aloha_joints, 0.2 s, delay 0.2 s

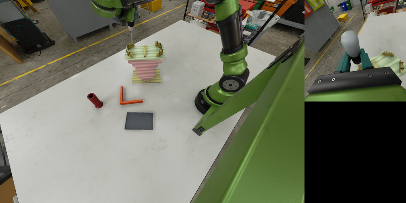R joints -7 33 46 76 -129 126 -106, 494 124 1103, 53 -73 -43, -85 -50 -19, 32. Camera 28 452 1291, 36 -36 -86, -71 -71 0
[-0.126, 0.583, 0.810, 1.328, -2.259, 2.192, -1.852, 0.34]

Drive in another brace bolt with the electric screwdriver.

[-0.159, 0.609, 0.772, 1.246, -2.252, 2.204, -1.945, 0.24]
